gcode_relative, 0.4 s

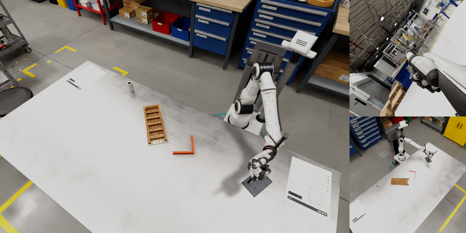R 678 255 987, 84 54 7, 54 -84 7, 0, tips 80 141 111, 31 54 85, 7 51 76, -17 53 67, -40 54 86. Base. Camera 1151 50 1847, -54 -32 -78, -51 86 0

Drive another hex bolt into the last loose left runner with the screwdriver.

G91 G1 X0.3 Y-0.1 Z9.3
